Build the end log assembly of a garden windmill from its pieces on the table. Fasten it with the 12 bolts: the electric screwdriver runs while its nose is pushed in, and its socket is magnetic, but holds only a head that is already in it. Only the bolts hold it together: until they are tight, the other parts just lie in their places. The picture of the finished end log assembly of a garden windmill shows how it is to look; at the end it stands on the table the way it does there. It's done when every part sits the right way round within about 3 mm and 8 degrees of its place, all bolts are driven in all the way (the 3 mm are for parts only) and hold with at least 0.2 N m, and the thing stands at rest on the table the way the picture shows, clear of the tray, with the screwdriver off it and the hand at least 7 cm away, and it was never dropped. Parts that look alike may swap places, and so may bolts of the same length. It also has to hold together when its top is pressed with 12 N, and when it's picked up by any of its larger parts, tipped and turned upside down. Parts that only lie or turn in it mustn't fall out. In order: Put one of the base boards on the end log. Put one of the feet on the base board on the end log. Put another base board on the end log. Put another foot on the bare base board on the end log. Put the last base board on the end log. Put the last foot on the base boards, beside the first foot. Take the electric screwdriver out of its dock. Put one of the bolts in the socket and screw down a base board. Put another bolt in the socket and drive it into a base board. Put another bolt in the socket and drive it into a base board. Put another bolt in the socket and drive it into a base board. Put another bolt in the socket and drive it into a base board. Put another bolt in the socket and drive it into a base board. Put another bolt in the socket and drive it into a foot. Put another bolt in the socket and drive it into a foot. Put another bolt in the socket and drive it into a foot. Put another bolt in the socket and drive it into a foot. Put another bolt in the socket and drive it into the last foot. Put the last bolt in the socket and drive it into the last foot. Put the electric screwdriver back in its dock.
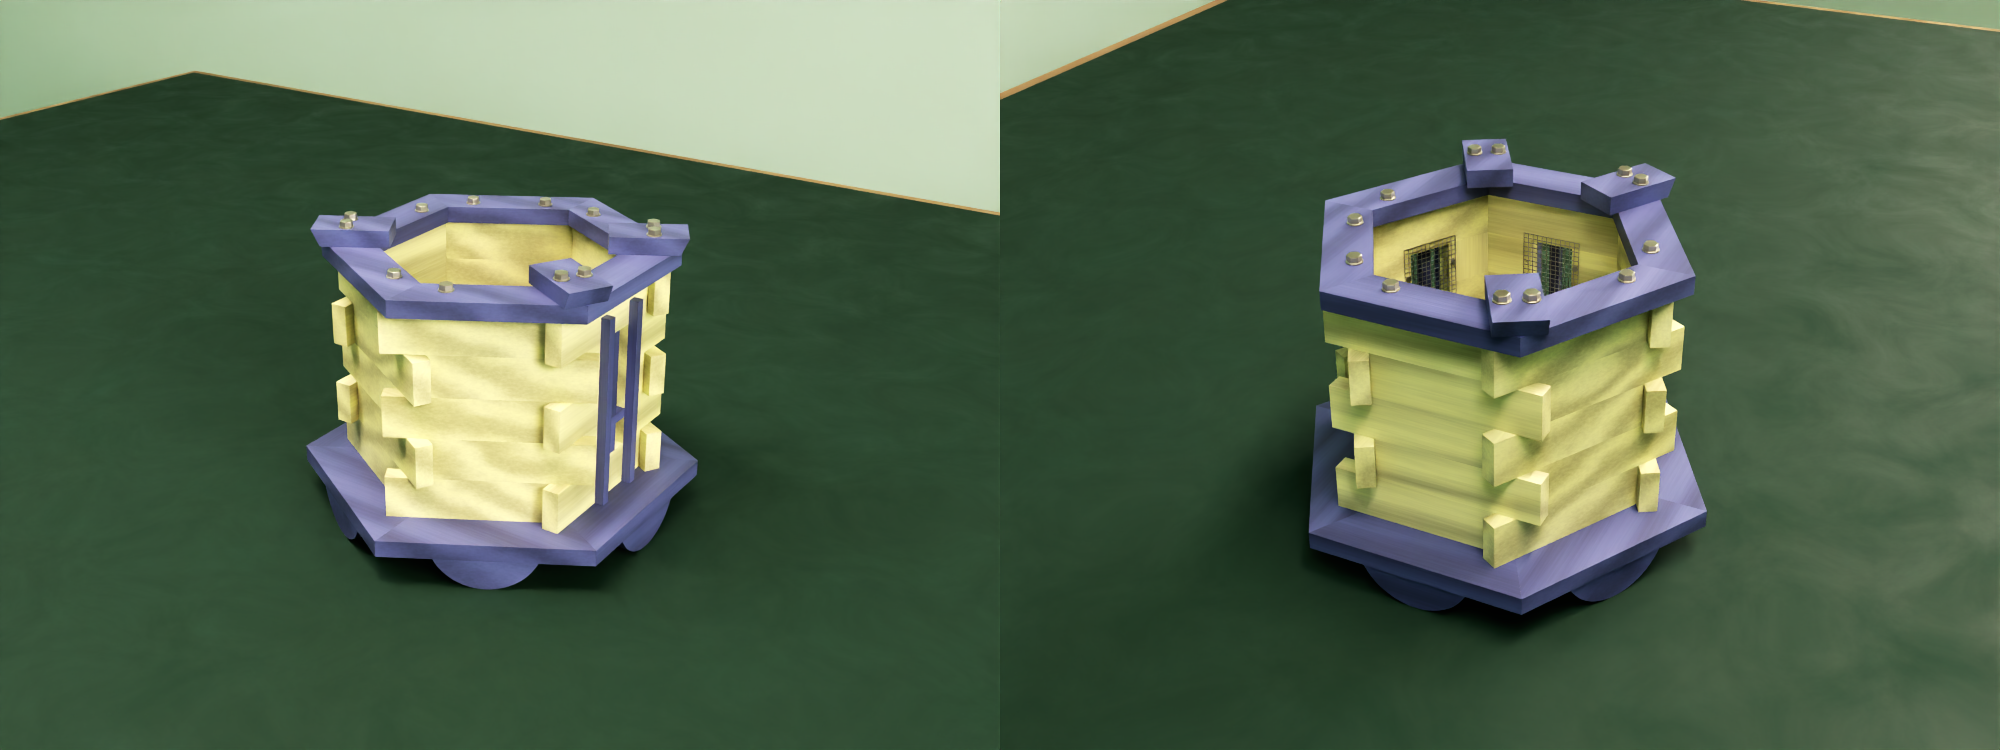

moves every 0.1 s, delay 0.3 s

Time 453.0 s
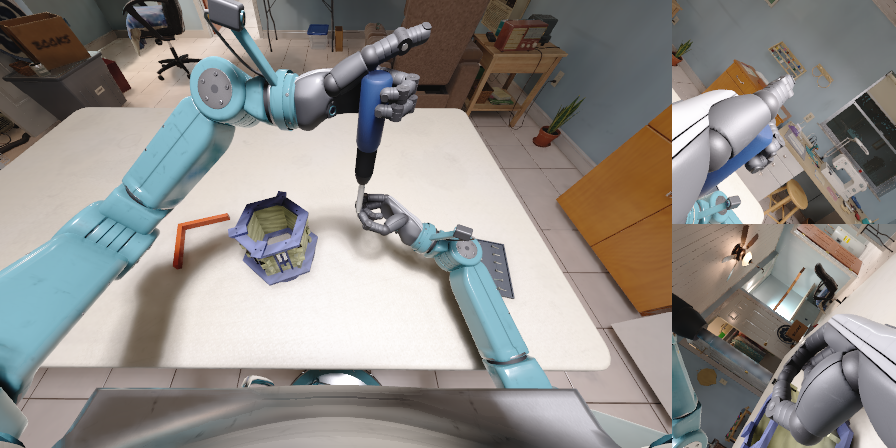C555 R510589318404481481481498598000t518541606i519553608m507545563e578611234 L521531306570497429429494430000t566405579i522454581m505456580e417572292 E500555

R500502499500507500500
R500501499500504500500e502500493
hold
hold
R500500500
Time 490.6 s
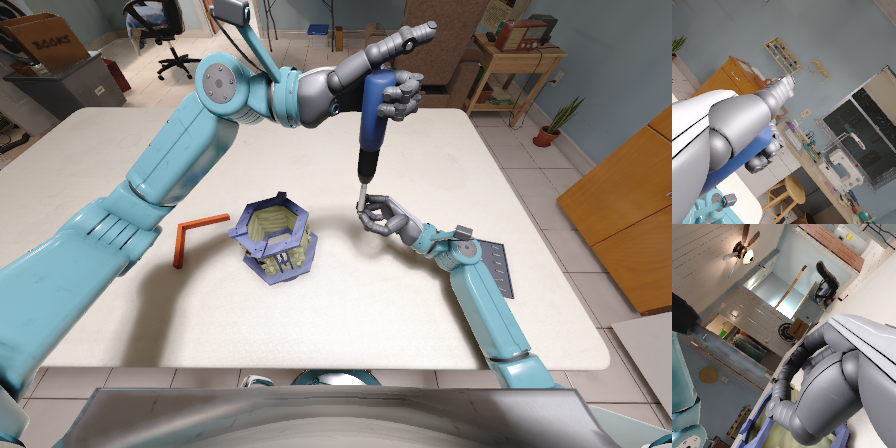C555 R511590318405481476475498597000t518541606i520553607m507545563e580610237 L522531306568497426426495433000t566405579i522454581m505456579e419571293 E500555

hold
R500498500
R500497501
R500496500
R500496500
R499497500
R499497500
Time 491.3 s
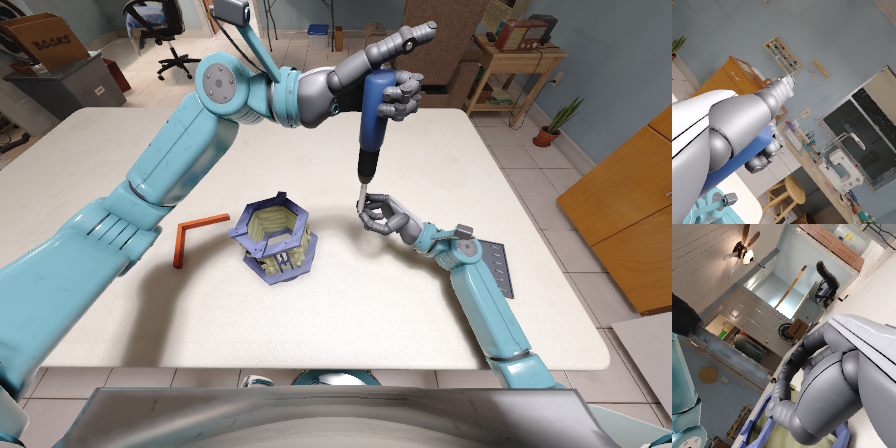C555 R511589318405481476475498597000t518541606i520553607m507545563e581610237 L522531306568497426426495433000t566405579i522454581m505456579e419571293 E500555

R500498500
R501498501
R500498500
R499499499
R499499498
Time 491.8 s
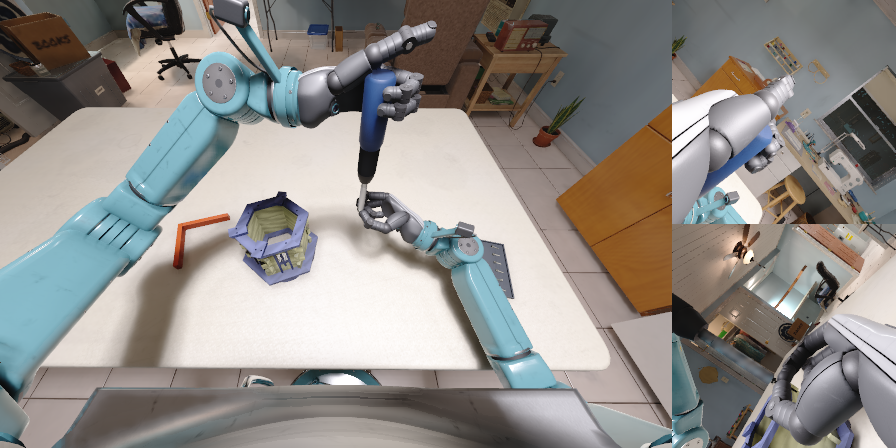C555 R511588318405481476475498597000t518541606i520553607m507545563e581610238 L522531306568497426426495433000t566405579i522454581m505456579e419571293 E500555

R500499498
R501499499
R501499501
hold
R500499500t500503498
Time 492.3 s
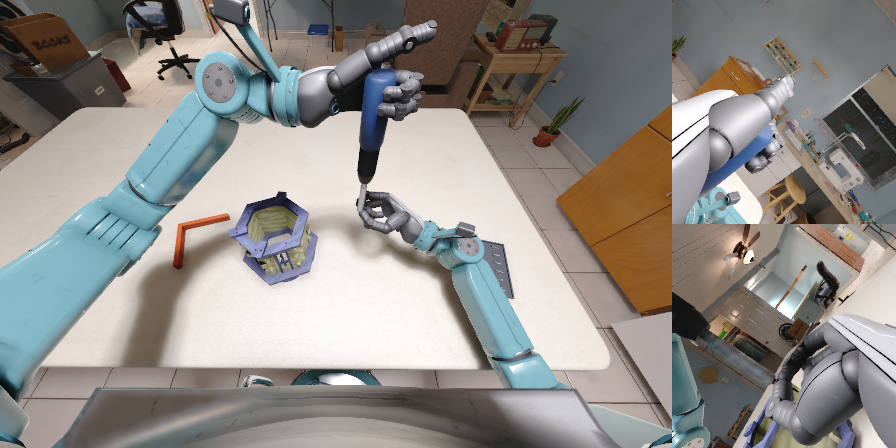C555 R511588318405481476475498597000t518541606i520553607m507545563e581610237 L522531306568498426426494433000t566405579i522454581m505456579e419571293 E500555

hold
hold
R500502500
R500504500
hold
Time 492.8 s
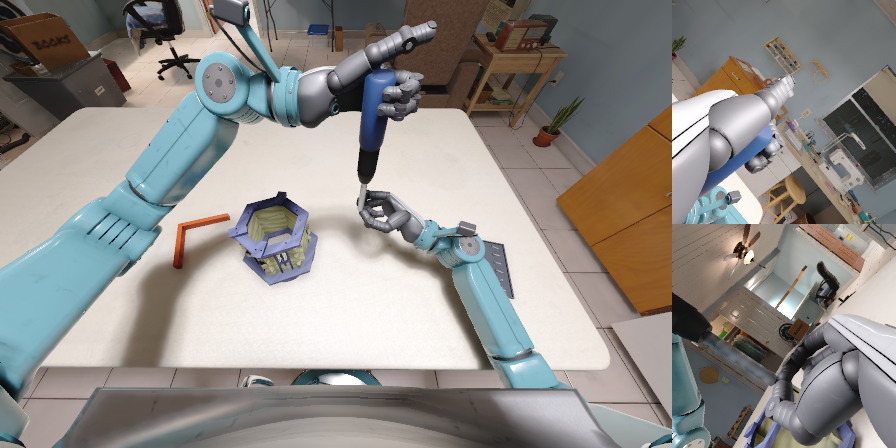C555 R511587318405481476475498597000t518541606i520553607m507545563e581610237 L522531306568497426426495433000t566405579i522454581m505456579e419571293 E500555

hold
hold
hold
hold
hold
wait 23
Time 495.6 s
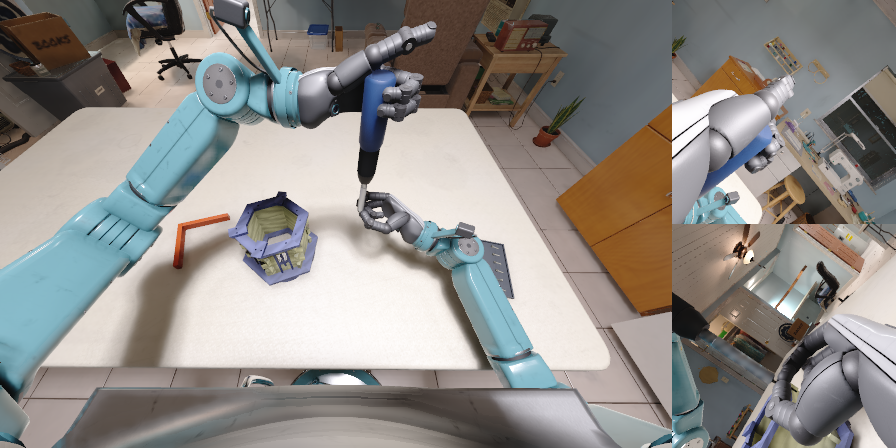C555 R511588318405481476475498597000t518541606i520553607m507545563e581610237 L522531306568497426426495433000t566405579i522454581m505456579e419571293 E500555

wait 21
R500501500t500502499
Rt500501500i500499500
Rt500499500i500501500
Rt500498500i500502500
Rt500497500i500503500
Rt500497500i500503500
Rm500499504
Rt499498500i499502500m500500506
Rt500497500i499503500m500500506
Rt500496500i499503500m500500506
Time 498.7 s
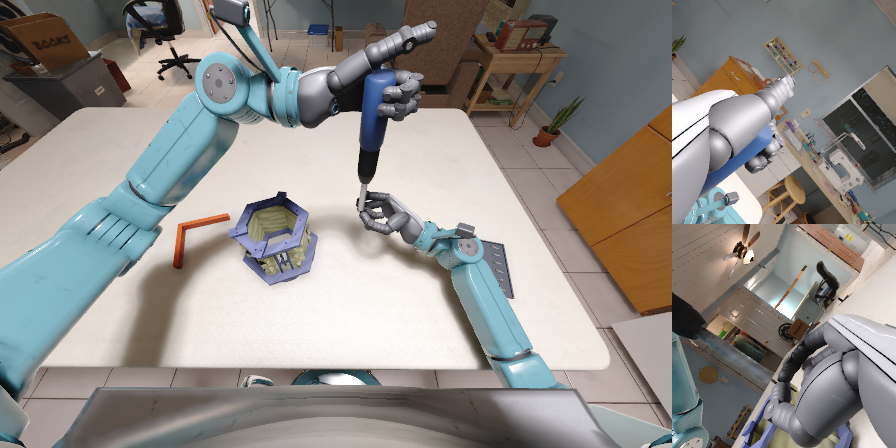C555 R511589318405481476475498597000t518538606i520557608m507545563e581610237 L522531306568497426426495433000t566405579i522454581m505456579e419571293 E500555

Rt500497500m500499505
Rm500499504
hold
R501501501 L499498500
R502503501 L498496499
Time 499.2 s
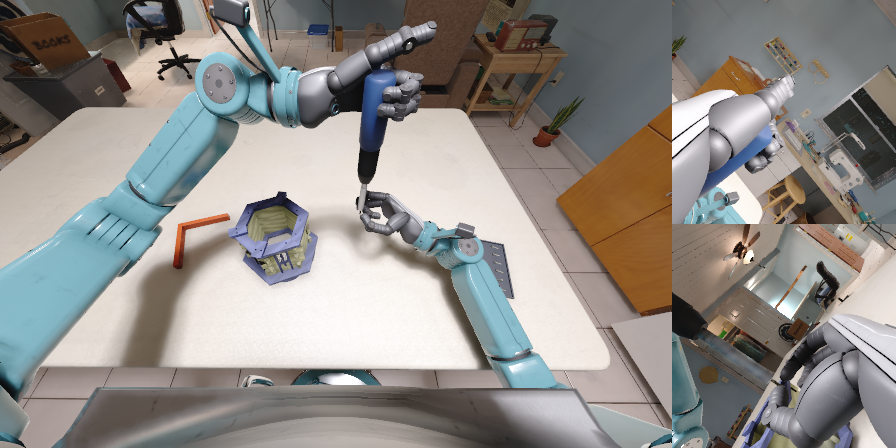C555 R511589318405481476475498597003t518534606i519560608m507543572e581610237 L522531306568497426426495433000t566405579i522454581m505456579e419571293 E500555

R505506501501499500500 L495494499
R509508501503497499500t499498500i499502500 L489493500
R517507500507494498500 L479493501
R524505499511491496500t500499500 L469494503500501501500
R532502497516487494500 L460496505
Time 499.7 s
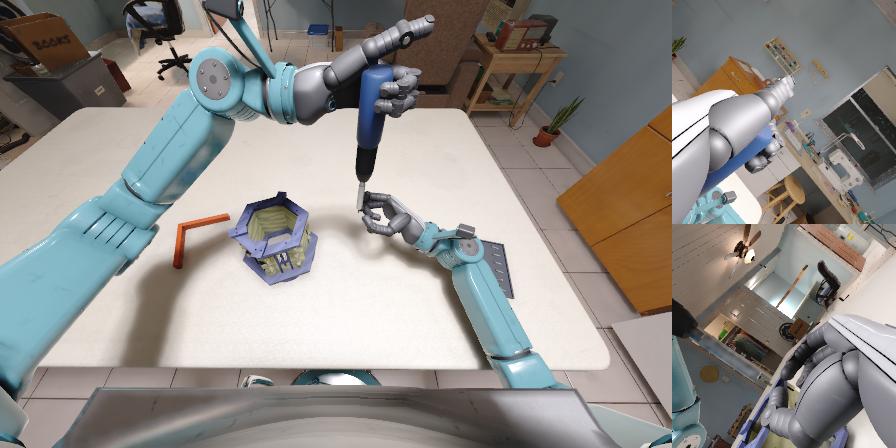C555 R513591318405482473474496596004t518533606i518560608m507543574e581610238 L519529306568497426426495433000t566405579i522454581m505456579e417570293 E500555

R538499496520483493500 L453498507501502500500e473500487
R543497495522480492500 L450501507501502500500
R544496494523479492500 L451504507
R545497493524479492500 L452506507500502500500
R544499492524479492500 L453508508
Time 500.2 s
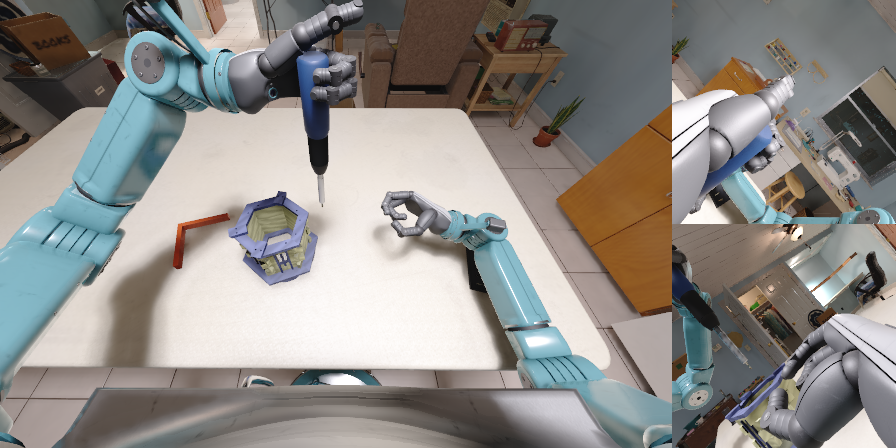C555 R531593316415504448449473582005t518532606i518562608m507543574e590604251 L498528309567497425425494434000t566405579i522454581m505456579e404571287 E500555

R541502492524479492500e518472530 L452510508501502501500
R538506492524479491500e523468527 L453512506501502501500
R536512492524479491500e524466522 L458513504
R534518492524479491500e521469518 L466515503500502500500
R533522492524479492500e518472513 L476513503
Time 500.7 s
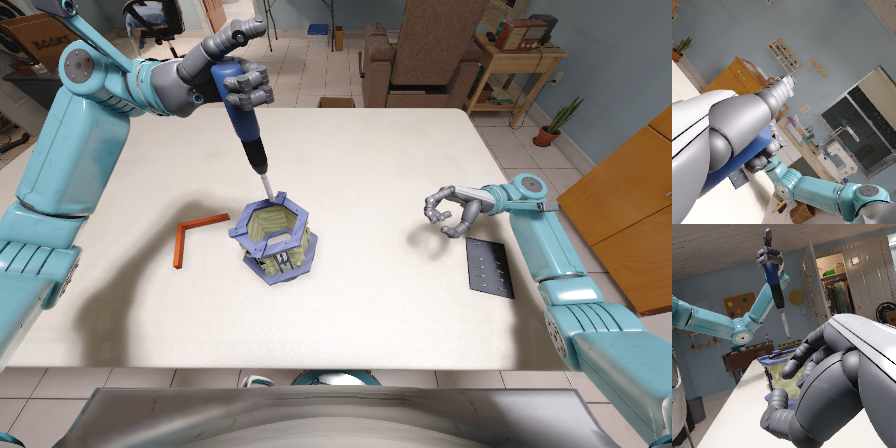C555 R554594311441542431420455540005t518532606i518562608m507543574e601590267 L473533312565497424424494435000t566405579i522454581m505456579e394571278 E500555

R532525492524480492500e519473508 L486511502
R532526492524480491500e518475503 L494508501501501501500
R532526491524480491500e518479498 L498505500
R532525491524479492500e520479493
R532525490524479492500e522478488
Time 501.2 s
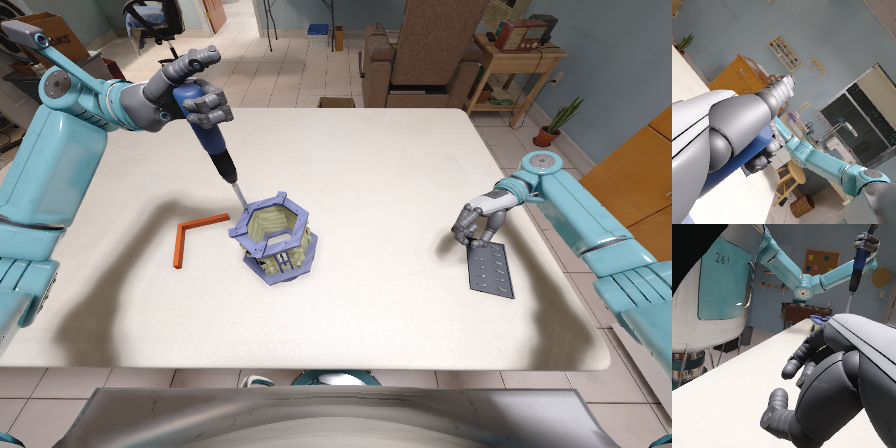C555 R574608307475577441408462489005t518532606i518562608m507543574e611575272 L461539313564497423423494436000t566405579i522454581m505456579e391572273 E500555

R531526489523480492500
R529526488521482493500
R524524491517485494500
R518520495513489496500
R510514498508494497500
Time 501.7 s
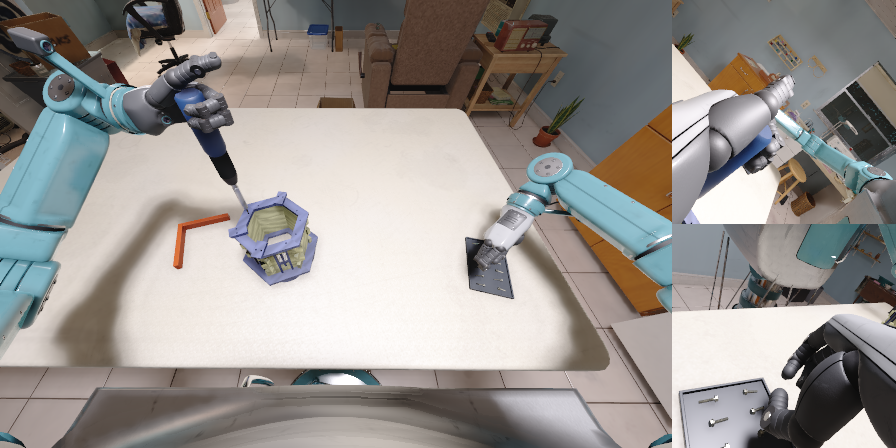C555 R590623301503597474417489446005t518532606i518562608m507543574e620568262 L460540312563497422422494437000t566405579i522454581m505456579e390573272 E500555

R504509499504497499500
R501505500
R501502500
hold
hold
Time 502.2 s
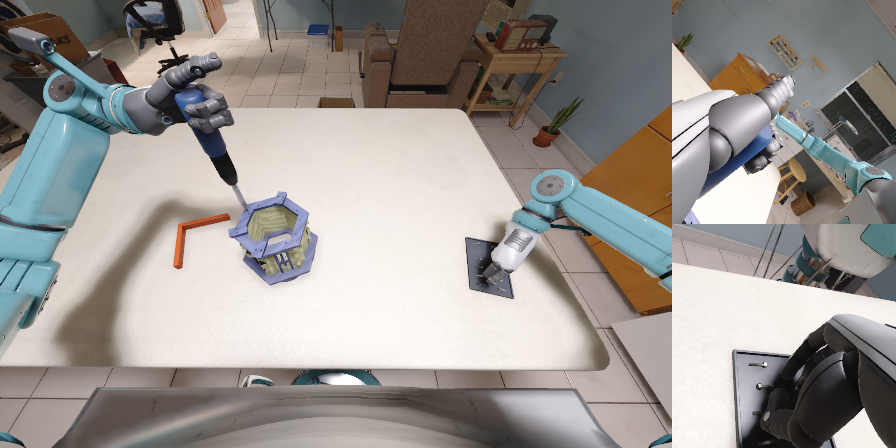C555 R596630300510599488423500436005t518532606i518562608m507543574e623567258 L460540312563497422422494437000t566405579i522454581m505456579e390573273 E500555

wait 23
L500500500
L499501501
L499502501
L500502500
L500502499
L500502499
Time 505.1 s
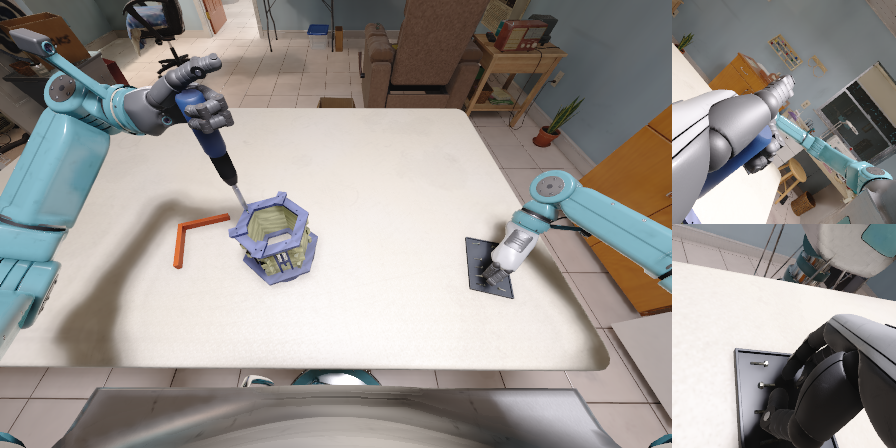C555 R596630300510599488423500436005t518532606i518562608m507543574e623567258 L460541312563497422422494437000t566405579i522454581m505456579e390573273 E500555

L500502500
L500502500
L500503500
L500503500
L500502500
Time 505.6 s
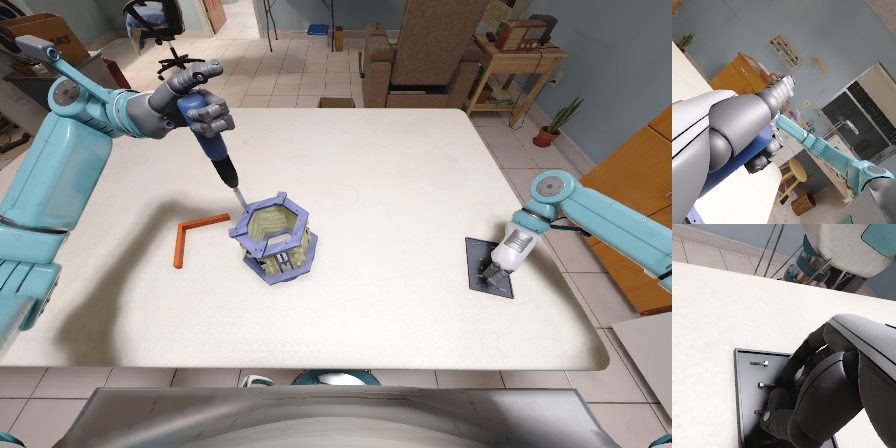C555 R596630300510599488423500436005t518532606i518562608m507543574e623567258 L460542312563497422422494437000t566405579i522454581m505456579e390574272 E500555

L500502500
hold
L500499500
hold
hold
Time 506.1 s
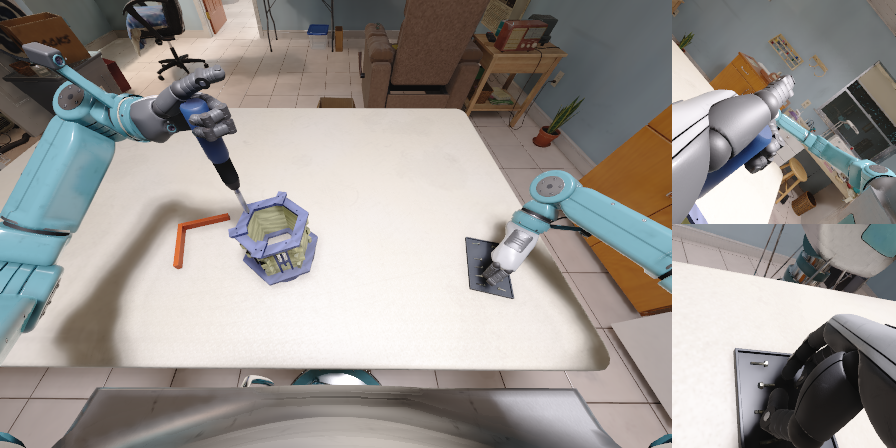C555 R596630300510599488423500436005t518532606i518562608m507543574e623567258 L460544312563497422422494437000t566405579i522454581m505456579e390574272 E500555

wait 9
L500500499i500500497m500500497
L500503499
L500505500
L500507500i500501495m500500494
L500507501
L500506500
L500506500
